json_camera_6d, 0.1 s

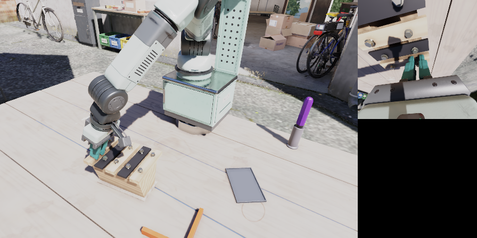R -246 100 689, -34 71 61, -44 46 -77, 14. Camera 596, 2 -85 -53
{"arm": {"position": [-0.246, 0.100, 0.689], "rotation": [0.834, 0.528, -0.157, -0.436, 0.458, -0.774], "gripper": 0.014}}

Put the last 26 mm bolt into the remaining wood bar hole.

{"arm": {"position": [-0.245, 0.103, 0.691], "rotation": [0.834, 0.528, -0.158, -0.436, 0.457, -0.775], "gripper": 0.000}}
